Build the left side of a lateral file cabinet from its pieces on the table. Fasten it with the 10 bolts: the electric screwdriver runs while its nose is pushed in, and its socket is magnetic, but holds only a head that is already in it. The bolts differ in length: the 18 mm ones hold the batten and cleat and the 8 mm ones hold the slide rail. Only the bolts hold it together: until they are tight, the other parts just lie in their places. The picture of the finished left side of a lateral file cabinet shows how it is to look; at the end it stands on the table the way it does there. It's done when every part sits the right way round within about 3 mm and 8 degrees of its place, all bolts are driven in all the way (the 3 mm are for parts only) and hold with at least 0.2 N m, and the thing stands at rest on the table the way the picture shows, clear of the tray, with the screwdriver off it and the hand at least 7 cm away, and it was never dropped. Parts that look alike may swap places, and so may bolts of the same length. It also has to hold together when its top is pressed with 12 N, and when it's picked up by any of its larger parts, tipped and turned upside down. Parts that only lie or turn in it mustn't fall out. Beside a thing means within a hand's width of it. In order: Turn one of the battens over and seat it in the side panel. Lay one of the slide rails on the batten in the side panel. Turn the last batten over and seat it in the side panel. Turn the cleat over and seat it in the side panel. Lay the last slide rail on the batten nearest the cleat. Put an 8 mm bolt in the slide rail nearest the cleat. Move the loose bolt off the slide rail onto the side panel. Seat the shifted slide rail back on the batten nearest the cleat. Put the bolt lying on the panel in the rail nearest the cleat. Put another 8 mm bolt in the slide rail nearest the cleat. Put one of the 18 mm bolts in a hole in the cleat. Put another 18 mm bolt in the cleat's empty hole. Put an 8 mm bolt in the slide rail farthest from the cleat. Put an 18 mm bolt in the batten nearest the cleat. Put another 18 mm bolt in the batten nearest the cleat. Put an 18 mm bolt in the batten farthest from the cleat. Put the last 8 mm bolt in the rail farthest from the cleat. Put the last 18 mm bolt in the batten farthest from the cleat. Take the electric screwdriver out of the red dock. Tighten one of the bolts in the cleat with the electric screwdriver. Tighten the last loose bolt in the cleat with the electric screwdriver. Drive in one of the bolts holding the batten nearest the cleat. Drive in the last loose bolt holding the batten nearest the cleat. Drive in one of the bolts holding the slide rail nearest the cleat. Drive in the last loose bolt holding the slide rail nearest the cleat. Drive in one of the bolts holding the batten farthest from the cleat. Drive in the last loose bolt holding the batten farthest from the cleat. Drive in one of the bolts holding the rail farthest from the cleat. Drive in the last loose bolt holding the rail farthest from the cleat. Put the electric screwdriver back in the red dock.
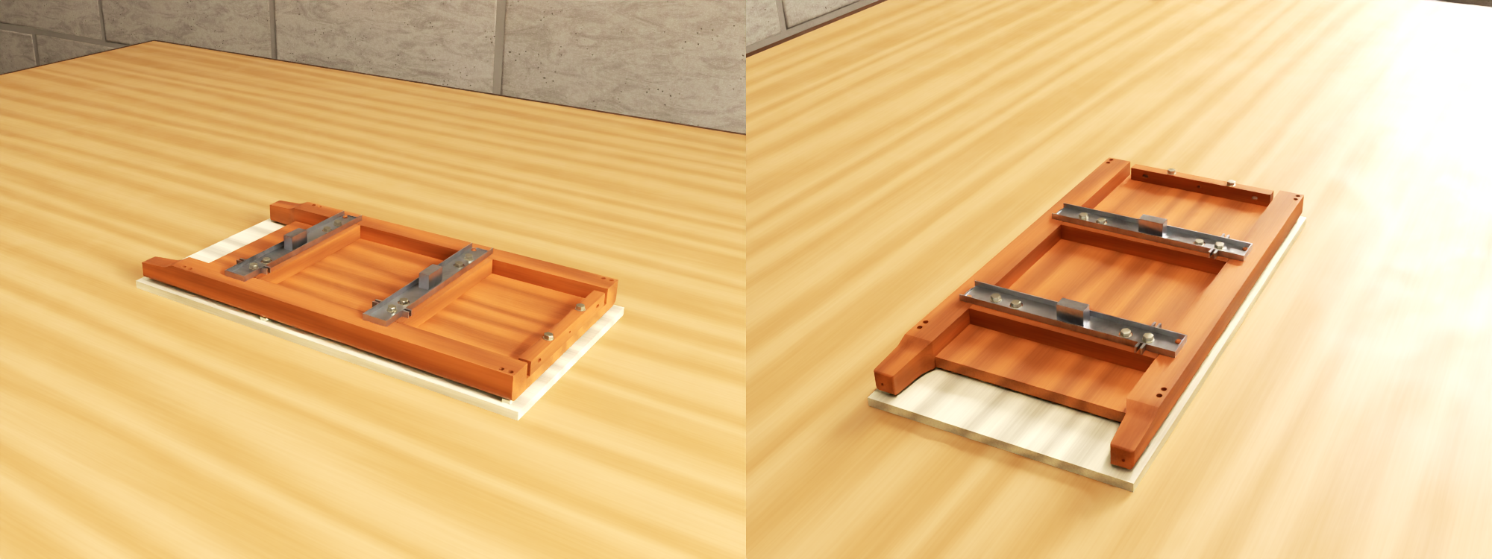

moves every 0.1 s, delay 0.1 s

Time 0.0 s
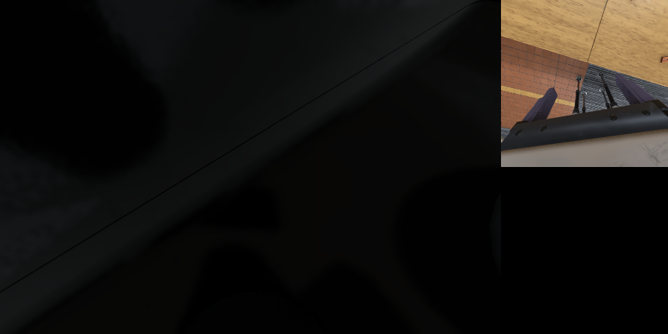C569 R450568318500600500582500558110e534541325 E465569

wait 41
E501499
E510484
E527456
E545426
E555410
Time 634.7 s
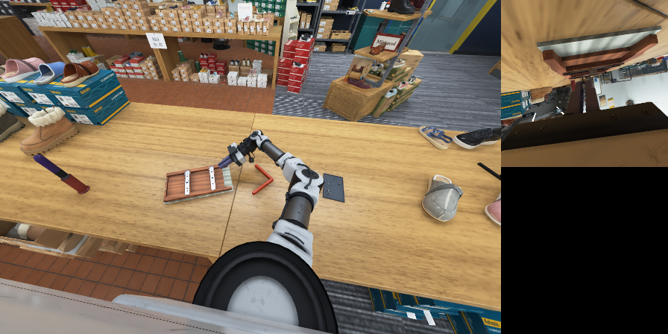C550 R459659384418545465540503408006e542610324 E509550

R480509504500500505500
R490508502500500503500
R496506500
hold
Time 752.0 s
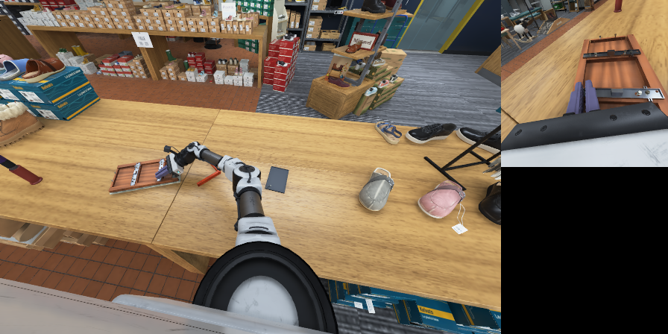C549 R388661373416541464458494591006e499612333 E509550

R500500500
R500499501
R499499502
R499499502
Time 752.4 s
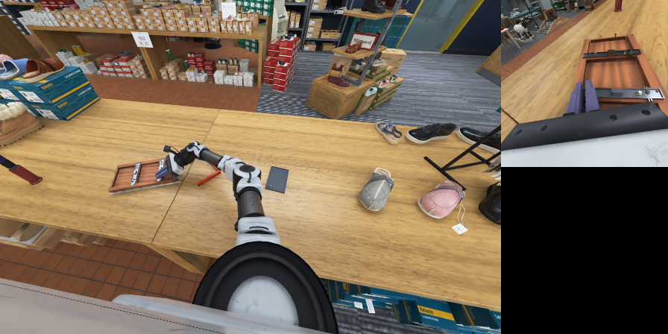C549 R388660373416541464458494591006e499611333 E509550

hold
hold
R500501500
R501502500
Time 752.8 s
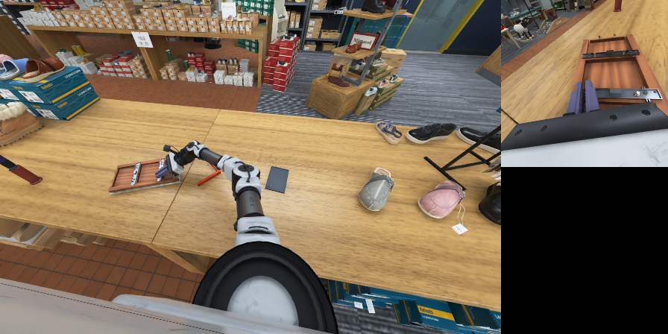C549 R387660374416541464458494591006e498611333 E509550

R500503500
hold
hold
hold
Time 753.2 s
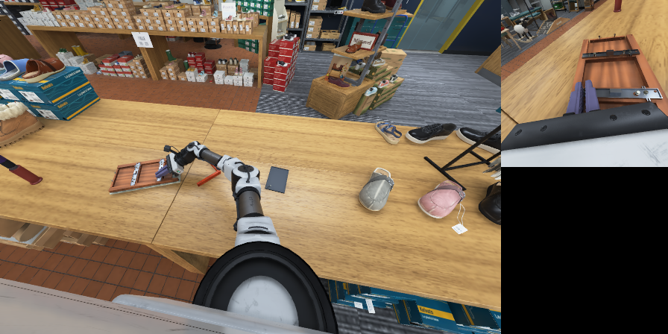C549 R387661374416541464458494591006e498612333 E509550

hold
hold
hold
hold
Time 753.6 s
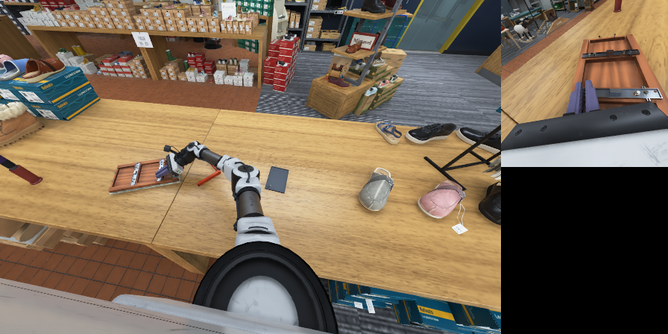C549 R387661374416541464458494591006e498612333 E509550

hold
R500502500
R500500500
R500499500
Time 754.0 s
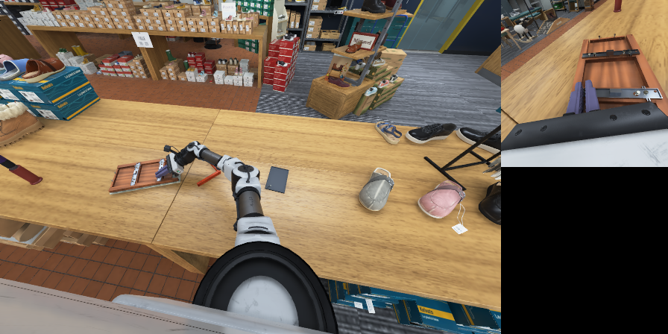C549 R387661374416541464458494591006e498612333 E509550

R500499499
R500499499
hold
hold
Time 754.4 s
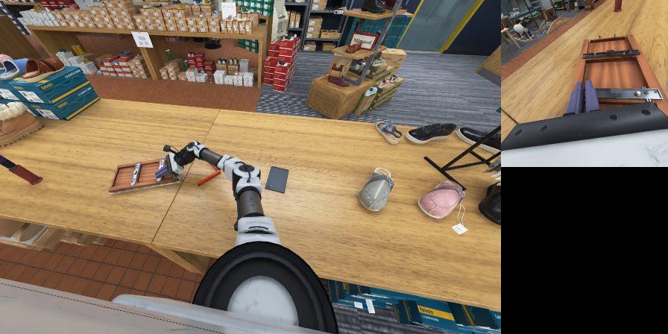C549 R388660374416541464458494591006e498611333 E509550

R500501500
R500502500
R500502500
R500502500
hold
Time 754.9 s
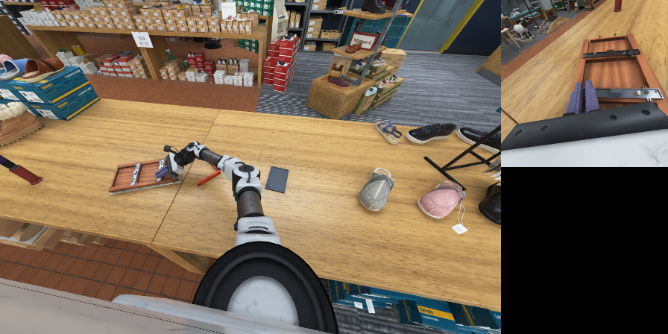C549 R388660374416541464458494591006e498611333 E509550

hold
hold
hold
hold
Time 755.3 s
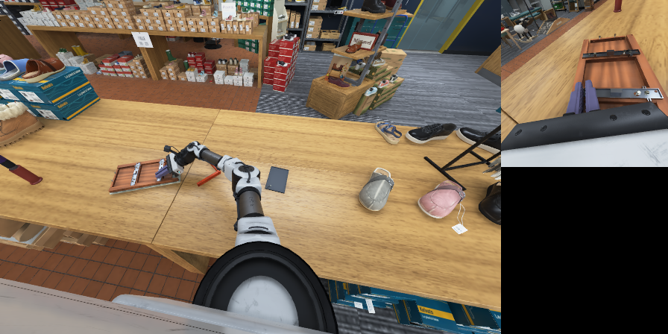C549 R388661374416541464458494591006e498612333 E509550

hold
hold
hold
R500501500
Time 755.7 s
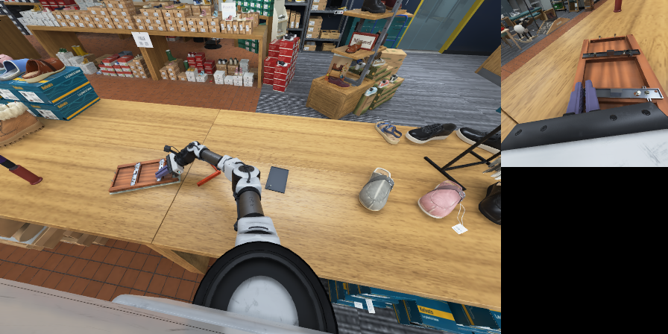C549 R388661374416541464458494591006e498612333 E509550

R500499500
hold
R501499499
hold
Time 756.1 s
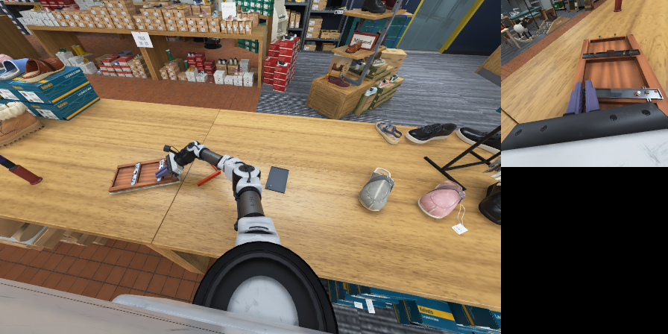C549 R388660374416541464458494591006e498611333 E509550

hold
R500501500
R500502500
R500502500
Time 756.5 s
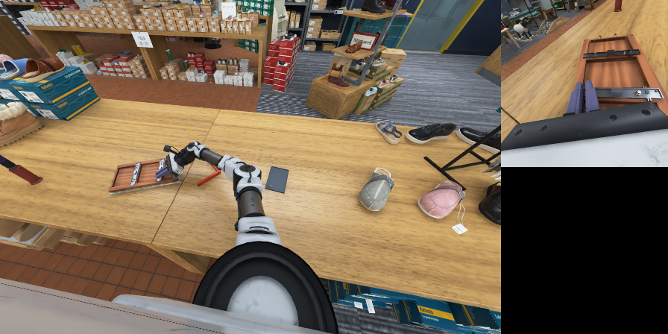C549 R388660373416541464458494591006e499611333 E509550

R500502500
hold
hold
hold
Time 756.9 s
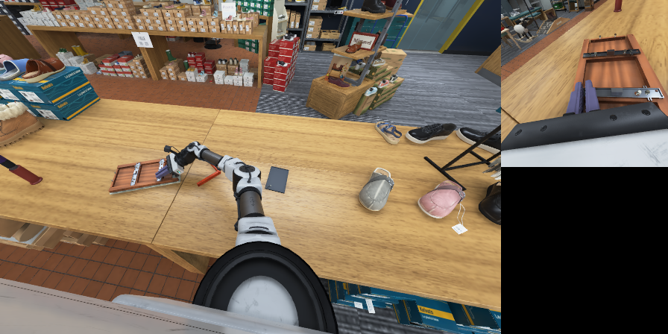C549 R388661374416541464458494591006e499612333 E509550

hold
hold
hold
hold
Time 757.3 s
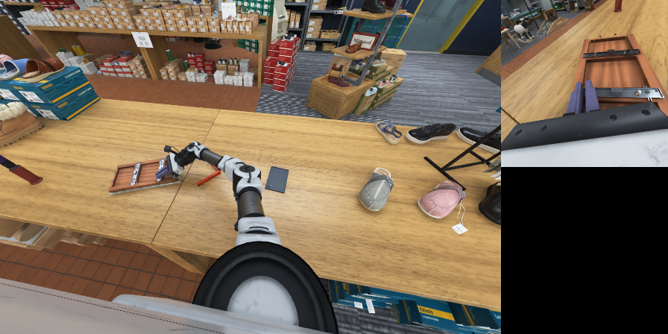C549 R388661374416541464458494591006e499612333 E509550

hold
hold
R501500500
R501499500
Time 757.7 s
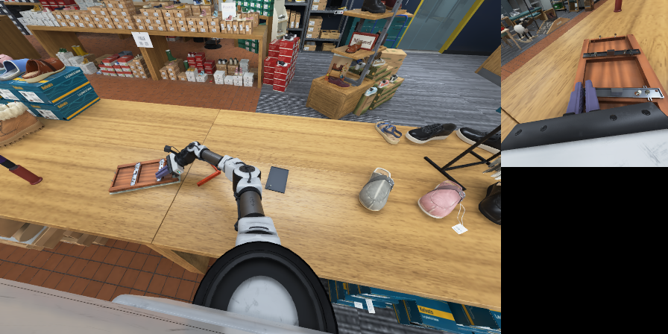C549 R388661374416541464458494591006e499612333 E509550

R501499501
R500499501
hold
hold
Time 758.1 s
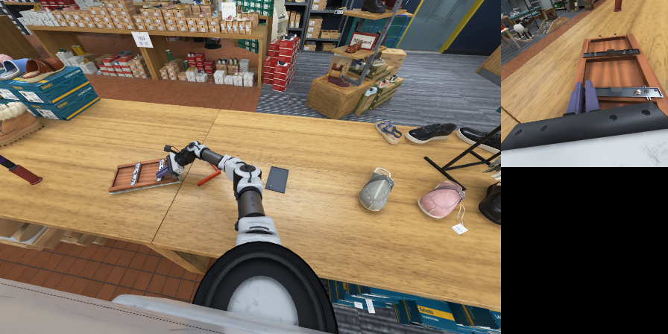C549 R388660374416541464458494591006e499611333 E509550

R500501501
R500502501
R499503500
hold
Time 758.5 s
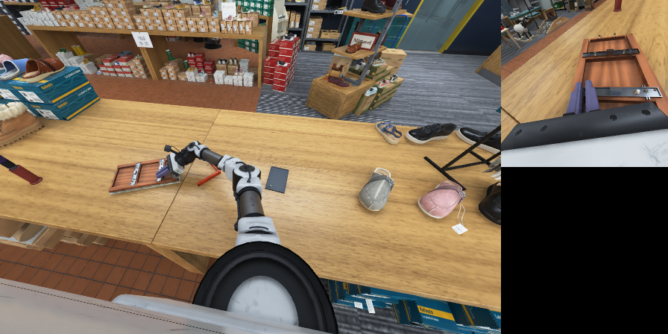C549 R388661374416541464458494591006e499611333 E509550

hold
hold
hold
hold
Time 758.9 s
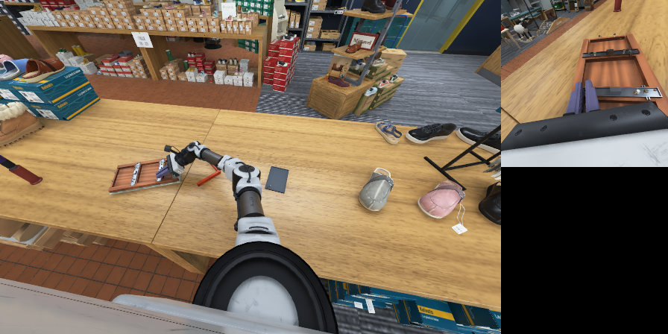C549 R388661374416541464458494591006e498612333 E509550

hold
hold
hold
hold
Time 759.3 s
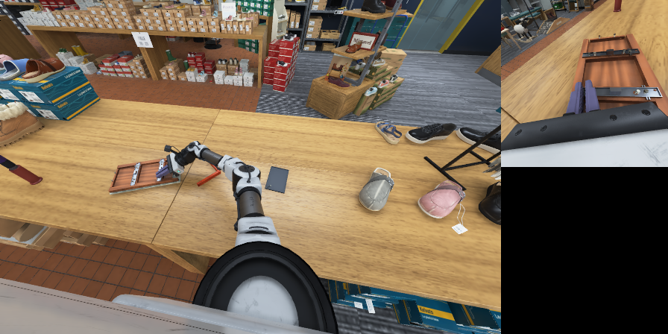C549 R388661374416541464458494591006e498612333 E509550

R499501499
R499499499
hold
hold
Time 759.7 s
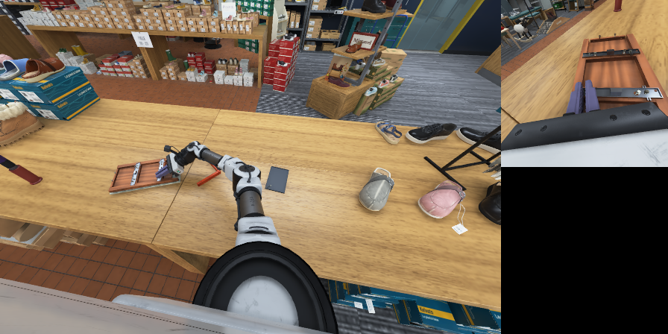C549 R388660374416541464458494591006e499611333 E509550

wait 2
R500501500
R500502499
R500502499
R500502500
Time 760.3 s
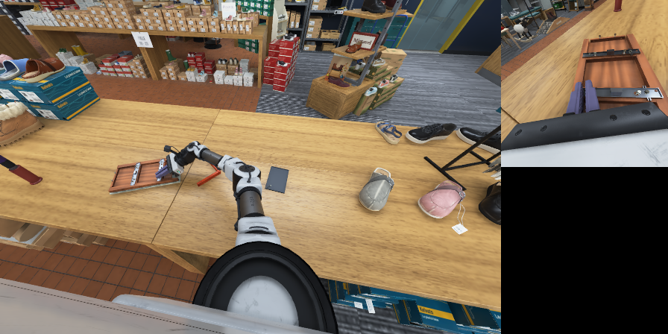C549 R388661374416541464458494591006e499612333 E509550

hold
hold
hold
hold
